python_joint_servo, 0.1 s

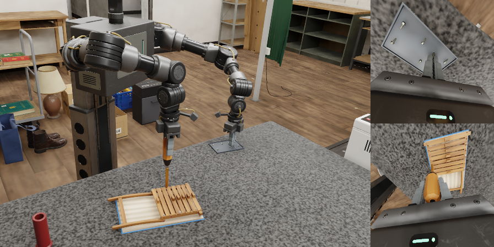R joints 112 35 -122 113 -67 10 -62, 486 -272 200, -1 -3 -100, 73 -68 1, 31. L joints 76 25 -100 78 -72 -9 133, 555 223 15, 0 -1 -100, 16 99 -1, 2. Torso joints 739. Base. Camera 1020 -1185 829, -41 80 -44, 88 48 5
right.servo_j([1.957, 0.606, -2.123, 1.972, -1.176, 0.177, -1.086])
right.gripper.move(0.031)
left.servo_j([1.332, 0.443, -1.743, 1.361, -1.254, -0.150, 2.325])
left.gripper.move(0.002)
torso.move(0.739)
base.move(0.000, 0.000, 0.000)

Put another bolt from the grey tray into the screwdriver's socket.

right.servo_j([1.959, 0.607, -2.121, 1.980, -1.177, 0.176, -1.079])
right.gripper.move(0.000)
left.servo_j([1.332, 0.444, -1.743, 1.362, -1.253, -0.151, 2.325])
left.gripper.move(0.003)
